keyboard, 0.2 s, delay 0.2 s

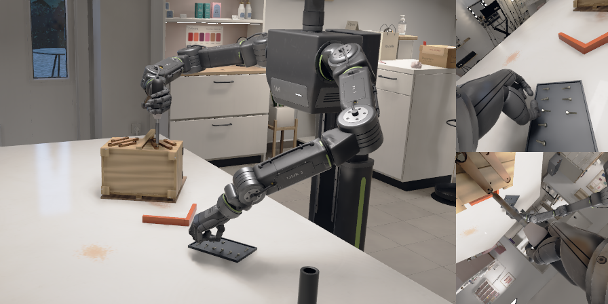R -215 330 1687, -40 15 -90, 90 22 -37, 0, tips 14 41 101, 19 46 104, 4 30 99, -11 39 103, -23 38 90. L -31 597 1357, 0 97 23, 100 0 1, 3, tips 15 -28 90, 15 -51 91, 6 -37 62, -9 -34 55, -18 -33 50. Base. Camera 622, 1 26 97, 100 -4 0

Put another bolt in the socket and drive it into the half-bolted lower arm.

R> r2
